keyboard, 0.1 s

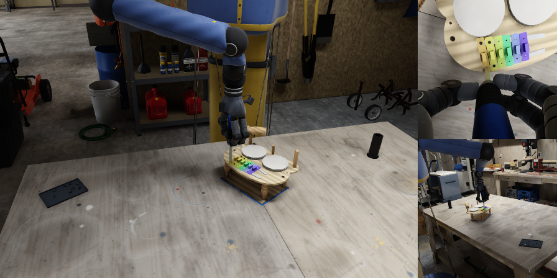R 79 609 1047, -1 100 -4, 44 -4 -90, 14, tips 0 -20 157, 15 16 159, -15 16 160. Base. Camera 793, 0 50 87, 100 0 0

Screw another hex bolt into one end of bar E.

> d1 r1 w1 x14
